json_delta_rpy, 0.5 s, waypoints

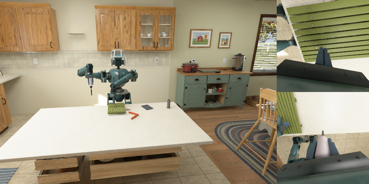R 433 -348 1075, 0 0 -100, 18 -98 0, 33. L 477 -85 836, 0 0 -100, 94 -33 0, 2. Base. Camera 2499 -86 1568, -95 14 -29, 15 99 0

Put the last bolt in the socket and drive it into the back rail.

{"right": {"position": {"x": 0.6, "y": 14.3, "z": 0.9}, "grip": 0.01}, "left": {"position": {"x": 8.5, "y": 141.0, "z": -1.6}, "grip": 0.00}}
